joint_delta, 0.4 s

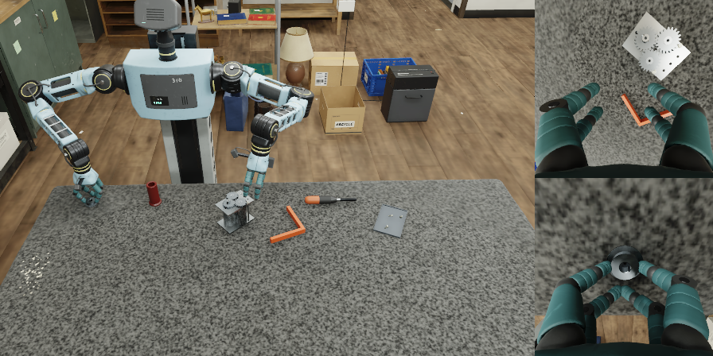R joints 13 82 -43 129 65 -73 136, 321 -314 18, 0 0 -100, 1 -100 0, 29, tips 19 -21 130, 19 24 130, -19 2 128, -19 -8 129. L joints 64 67 -53 102 86 -90 21, 501 313 202, 18 -18 -97, -96 16 -21, 60, tips 19 38 131, 19 -38 131, -19 -38 131, -19 38 131. Torso joints 660. Base. Camera 1596 346 1146, -77 1 -63, 2 100 0

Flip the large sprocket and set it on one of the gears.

R503507505507508496502485t500524490i500464483m500473479r500530480 L495497505503516508498495t500497500i500504500m500504500r500496500 B500500500
